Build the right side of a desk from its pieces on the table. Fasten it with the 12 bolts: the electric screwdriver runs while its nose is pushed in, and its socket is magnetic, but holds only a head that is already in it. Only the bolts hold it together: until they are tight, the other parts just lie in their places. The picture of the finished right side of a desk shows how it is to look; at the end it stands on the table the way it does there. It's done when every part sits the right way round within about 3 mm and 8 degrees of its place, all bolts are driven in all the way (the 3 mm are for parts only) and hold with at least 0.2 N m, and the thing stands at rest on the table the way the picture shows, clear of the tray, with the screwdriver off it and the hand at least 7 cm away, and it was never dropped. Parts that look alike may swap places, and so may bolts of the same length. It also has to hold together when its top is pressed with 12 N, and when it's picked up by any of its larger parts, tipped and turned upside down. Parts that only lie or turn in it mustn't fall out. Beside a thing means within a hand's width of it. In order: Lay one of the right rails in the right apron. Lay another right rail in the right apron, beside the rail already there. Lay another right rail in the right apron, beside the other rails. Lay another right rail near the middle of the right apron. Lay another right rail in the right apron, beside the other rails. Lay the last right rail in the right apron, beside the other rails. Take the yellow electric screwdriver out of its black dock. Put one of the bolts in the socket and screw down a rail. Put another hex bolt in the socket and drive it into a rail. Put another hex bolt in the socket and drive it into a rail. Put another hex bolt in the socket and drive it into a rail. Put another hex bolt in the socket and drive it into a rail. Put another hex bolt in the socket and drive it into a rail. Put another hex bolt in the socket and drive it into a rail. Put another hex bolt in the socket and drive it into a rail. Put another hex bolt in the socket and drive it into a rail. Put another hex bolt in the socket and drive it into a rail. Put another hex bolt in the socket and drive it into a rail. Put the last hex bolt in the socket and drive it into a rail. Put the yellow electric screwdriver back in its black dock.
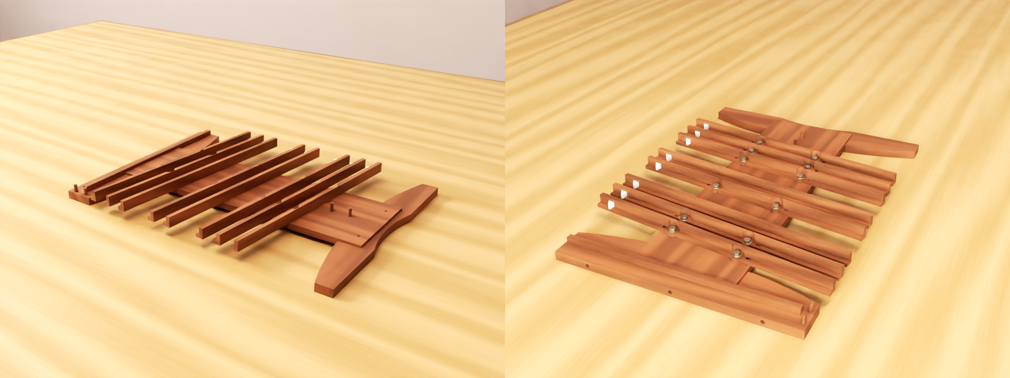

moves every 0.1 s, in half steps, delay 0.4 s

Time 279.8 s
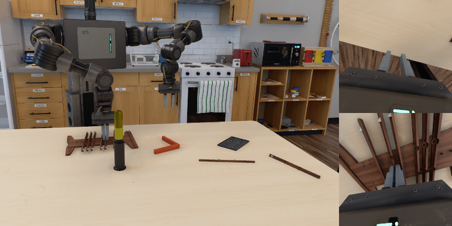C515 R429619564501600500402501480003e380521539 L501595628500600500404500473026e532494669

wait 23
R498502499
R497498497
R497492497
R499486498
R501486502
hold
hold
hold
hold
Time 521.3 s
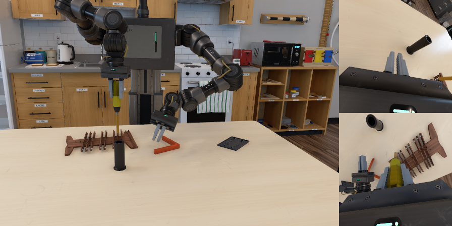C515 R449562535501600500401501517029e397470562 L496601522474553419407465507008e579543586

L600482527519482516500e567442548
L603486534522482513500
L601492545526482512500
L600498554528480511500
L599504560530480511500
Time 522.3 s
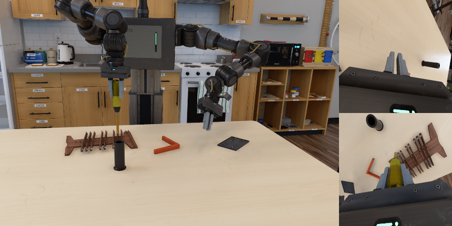C515 R449562535501600500401501517029e397470562 L548594540484575436422450461008e612516614

L562536583545478498500
L551542580546478496500
L539550576544480494500
L529554569542484493500
L522554556536486494500
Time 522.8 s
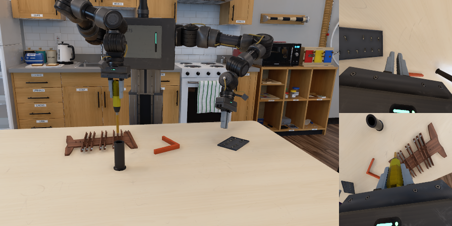C515 R449562535501600499401501517029e397470562 L568600560492593465435468431008e616509621

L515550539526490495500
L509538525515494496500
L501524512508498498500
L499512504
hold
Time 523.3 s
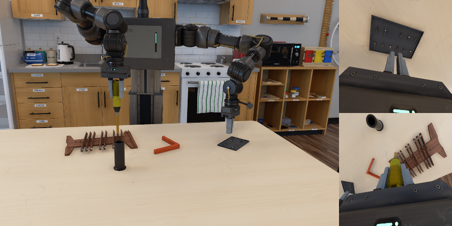C515 R449562535501600500401501517029e397470562 L576613576499600496445496416008e614513616

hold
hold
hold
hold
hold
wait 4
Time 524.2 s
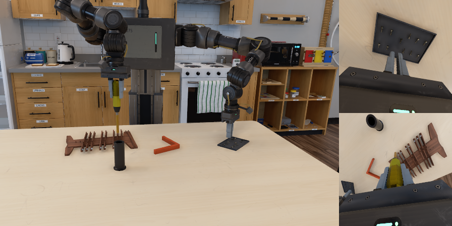C515 R449562535501600500401501517029e397470562 L576617577500600499446499416008e613514614

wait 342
L501500502500502500500
L500500500500508500500
L502498499500518500500
L504496499500532500500
L508494498500544500500
L510494497500556500500e501488498
L512494497500564500500
L511492495500566500500
L512492497499568498500
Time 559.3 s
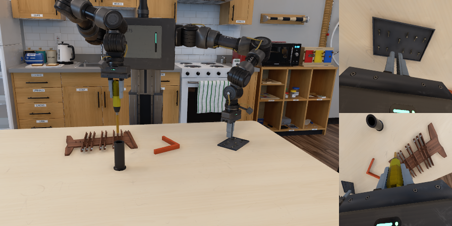C515 R449562535501600500401501517029e398470562 L577616577500600500429500429008e613514614

L512494497499568498500
L512494499500568500500
L512494497500566500500
L510494497500566500500
L510494497500568500500
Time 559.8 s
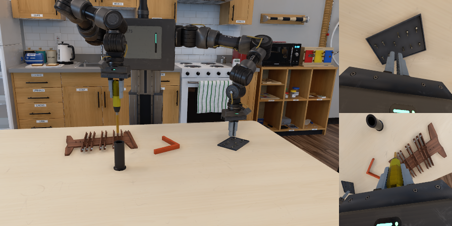C515 R449562535501600500401501517029e397470562 L580615576500600500402500481008e613512614

L510494497500566500500e499490498
L510498497500560500500
L509504495500552500500
L508512498500538500500
L506514498500526500500
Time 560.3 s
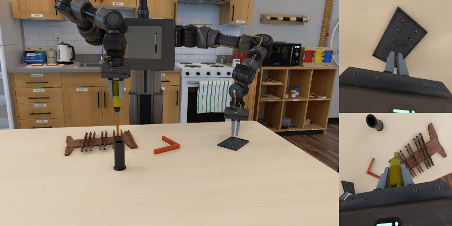C515 R449562535501600500401501517029e397470562 L583613575500600500408500539008e614510615

L502512499
L499508498
hold
L500502500
hold
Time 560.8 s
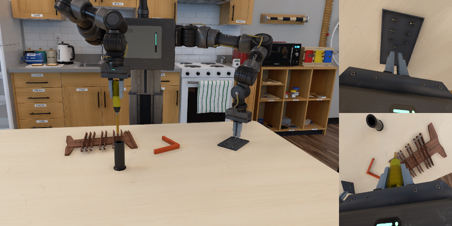C515 R449562535501600500401501517029e397470562 L584616575500600500424500565008e614510615

hold
hold
hold
hold
hold
hold
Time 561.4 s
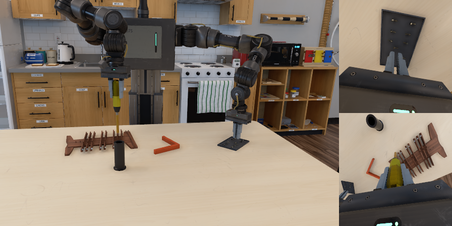C515 R449562535501600500401501517029e397470562 L584616574500600500424500565008e613511614

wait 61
L500498500
L500492500
L500488500500494500500
L498486501500482500500
L496488501500468500500
L496492499500454500500
L496498501500442500500
L496500499500436500500
L495504497502432499500
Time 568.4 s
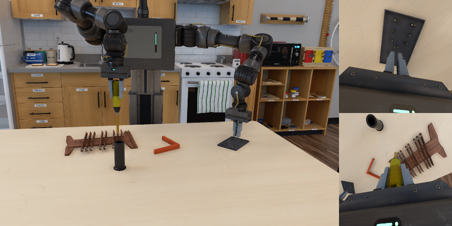C515 R449562535501600500401501517029e397470562 L584614574500600500414500552008e614510615

L495506497502430499500e495502489
L493506498499430498500
L495504497499432498500
L494504500500432500500
L495504497500432500500
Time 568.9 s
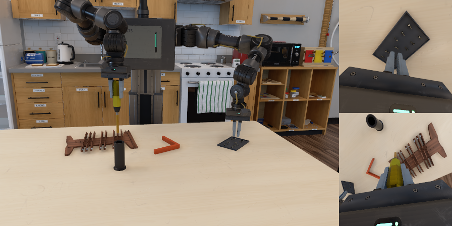C515 R449562535501600500401501517029e397470562 L583614574500600501400500502008e613511614

L496504499500432500500
L496504499500432500500
L495504497500432500500
L495504497500440500500
L495504497500448500500e496500493
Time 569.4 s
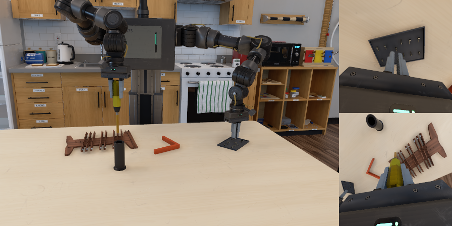C515 R449562535501600500401501517029e397470562 L582616573500600501417501444008e613513613

L496502499500462500500
L498500499500476500500
L498498501500488500500
hold
hold
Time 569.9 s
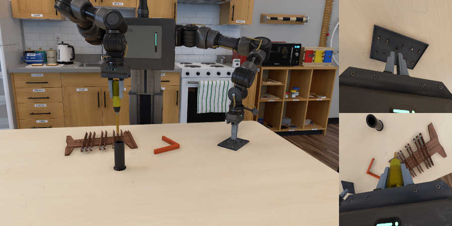C515 R449562535501600499401501517029e397470562 L580617572500600501454501411008e612514612

hold
L500500500
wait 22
L500500500500502500500
L501500502499506498500
L501504502499512498500
L501508502498520501500
L501510502498526501500
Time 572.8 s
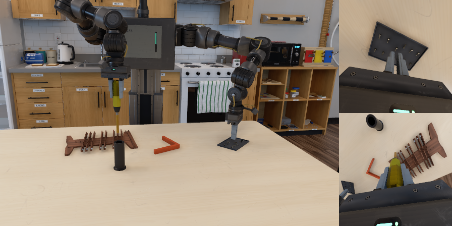C515 R449562535501600500401501517029e398470562 L580617572500600501459501409008e612514612

L503510503500528500500
L501510504500526500500
L501512502500518500500
L500514500
L500512500500502500500
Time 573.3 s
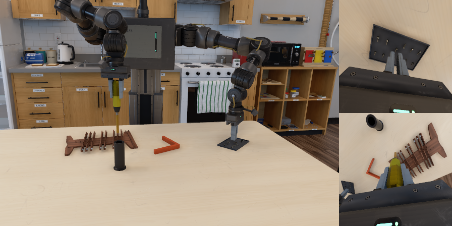C515 R449562535501600500401501517029e397470562 L581619573501600500443500418008e612515612

L500510500
hold
L500502500
hold
hold
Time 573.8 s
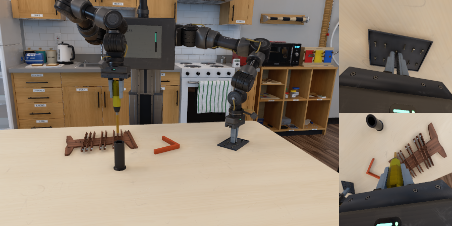C515 R449562535501600500401501517029e397470562 L581622573500600500436500423008e611516611

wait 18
L501500502
L501500502500500500492
hold
hold
hold
hold
hold
hold
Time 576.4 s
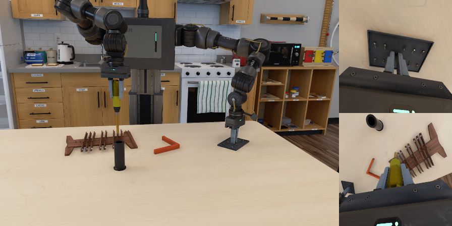C515 R449562535501600500401501517029e397470562 L581622573500600500436500423005e611516612

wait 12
L498498501
L498490501
L498480499498502501500
L489470491497508505500
L473462478496516509500
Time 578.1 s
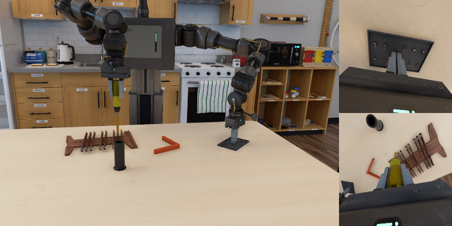C515 R449562535501600500401501517029e398470562 L581622573500600500436500423002e611516612

L453458457493526514500
L437460443493534519500
L422462434488542524500
L416464434485546527500e485490469
L413466439481548528500
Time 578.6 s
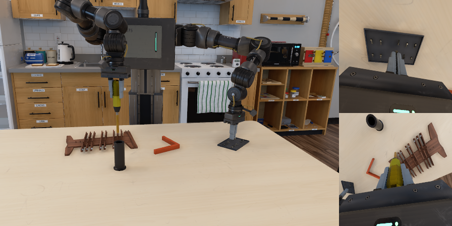C515 R449562535501600499401501517029e398470562 L576614568494600497428494431002e612513611

L414470445478548527500
L412476449476546525500
L408480450472546526500
L404482452469546525500
L402482452468544525500
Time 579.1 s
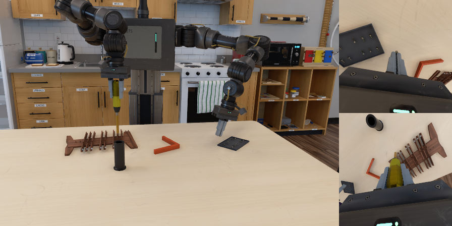C515 R449562535501600500401501517029e397470562 L554605552470595491411469467002e607512603

L399484457465542524500
L399490465463540525500e472524472
L397492472461540523500
L399494478458536522500
L400498482456534520500
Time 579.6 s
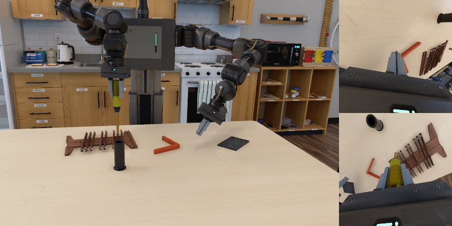C515 R449562535501600500401501517029e397470562 L530601540445582484416447514002e602517596

L401500486454532521500
L395502489452532521500
L394504491452528521500
L393508496451524519500
L393514502449522518500
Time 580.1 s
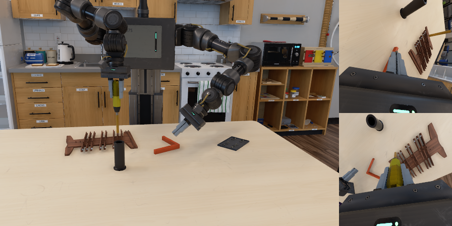C515 R449562535501600499401501517029e398470562 L503600533425563479439448560002e593526590

L392518509447520519500
L398520513447518519500
L402518512453514517500
L409514508460510513500e429550490
L420508503472506510500
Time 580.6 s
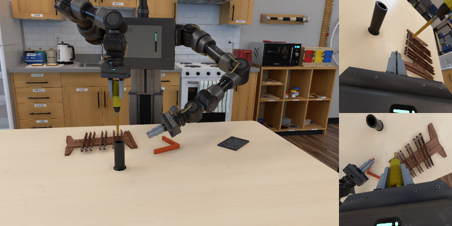C515 R449562535501600500401501517029e398470562 L476602532411539475464473589002e579542586

L435504499483502505500
L449500495
L461498494498500501500
L475498492
L484498494
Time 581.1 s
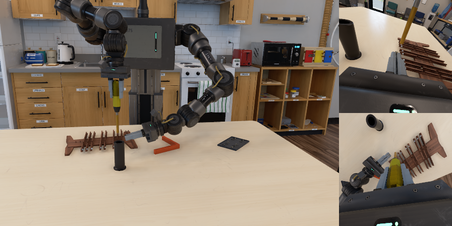C515 R449562535501600500401501517029e398470562 L454605534406521474474500596002e562554584

hold
hold
hold
hold
hold
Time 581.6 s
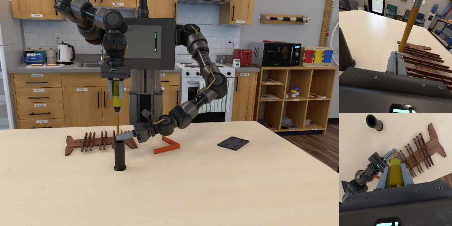C515 R449562535501600500401501517029e398470562 L447605532406521474474500596002e557555582

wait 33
R495498497
R491500490
R489504489
R492504492500502500500
R495504497
R498502501500502500500
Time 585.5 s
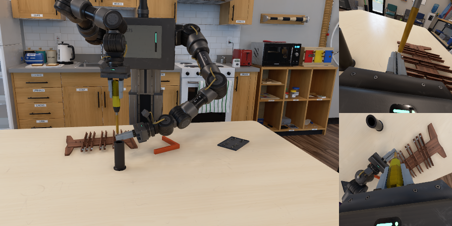C515 R448562534501600500401501517029e397470562 L448605532406521474474500596002e557555582

R501502502
R501502502
R502502499500502500500
R501504498
R499504496500504500500
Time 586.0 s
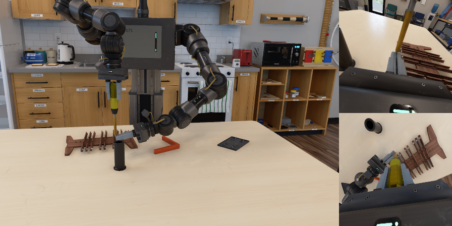C515 R447564533501600500402501518029e396471562 L448605532406521474474500596002e557555582

R495502497500510500500
R494502502498514501500
R497500505498514501500
R499502504500504500500
R503502503500492500500
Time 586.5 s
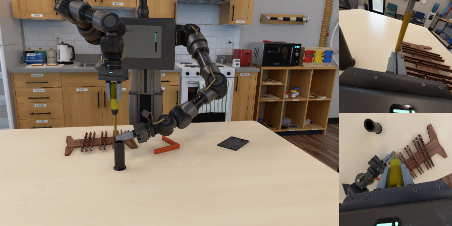C515 R447564532501600500402501522029e397472562 L448606532406521474473500596002e557555582

R504504501500480500500
R504502499500474500500
R501502498502476499500
R500502500500484500500
R499502502500496500500
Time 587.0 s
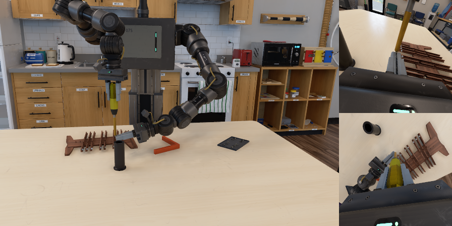C515 R447564533501600499402501521029e396472562 L448605532406521474474500596002e557555582

R497502503500510500500
R497502503500514500500
R499502502500512500500
R499502502500508500500
hold
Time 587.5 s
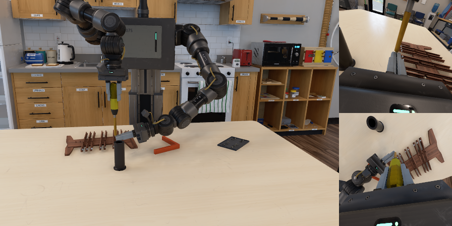C515 R447564532501600500401501513029e397472562 L448605532406521474474500596001e557555582

hold
hold
hold
hold
hold
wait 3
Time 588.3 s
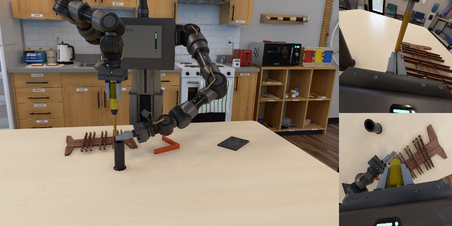C515 R447564533501600500402501519029e396472562 L448605532406521474474500596001e557555582

hold
hold
hold
hold
hold
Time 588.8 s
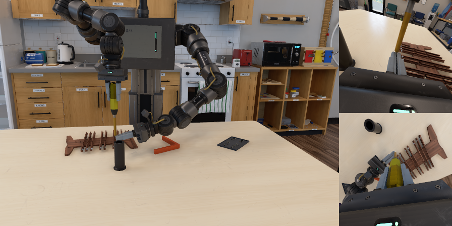C515 R447564533501600500402501519029e396472562 L448605532406521474474500596001e557555582

hold
hold
hold
hold
hold
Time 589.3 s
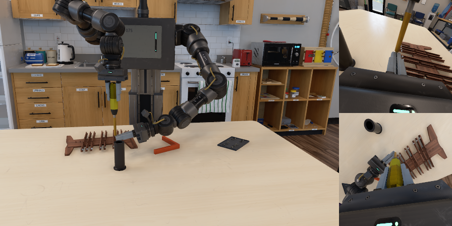C515 R447564533501600500402501519029e396472561 L448605532406521474474500596001e557555582

hold
hold
hold
R500500500
R500496500
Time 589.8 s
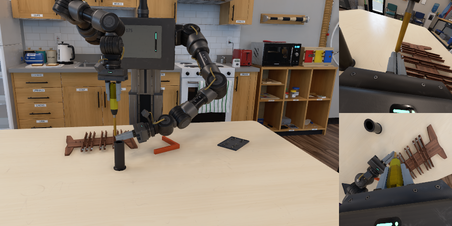C515 R447564533501600500402501519029e396472561 L448605532406521474474500596001e557555582

R501490502e503488503
R502488506
R505486509
R503490510
R503494510
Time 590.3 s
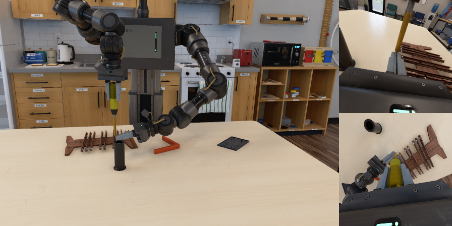C515 R447564533501600500402501519029e396471562 L447605532406521474474500596001e557555582

hold
hold
hold
hold
hold
